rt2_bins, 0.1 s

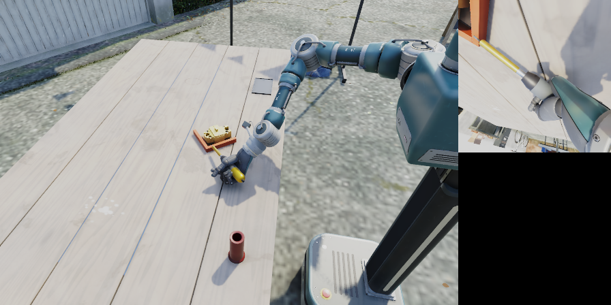R 613 32 812, 81 58 -4, -7 3 -100, 0, tips 10 51 119, 20 37 118, 7 40 72, -10 40 71, -22 38 68. Base. Camera 422 677 1538, 15 -71 -69, -98 -20 -1

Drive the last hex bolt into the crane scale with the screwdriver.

0 128 128 128 128 128 127 254 128 128 128 128 128 128 128 128 128 128 128 128 128 128 128 128 128 128
